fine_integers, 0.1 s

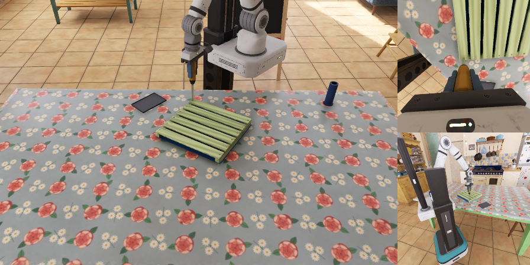R 38 -406 942, -1 -1 -100, 22 -98 0, 29. Base. Camera 957 -1316 1672, -54 55 -64, 72 69 0
3756,-40613,94239,31191,3395,-194,2863,0,0,0

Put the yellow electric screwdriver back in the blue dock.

4247,-40140,95697,31220,3538,-92,879,7,-9,5
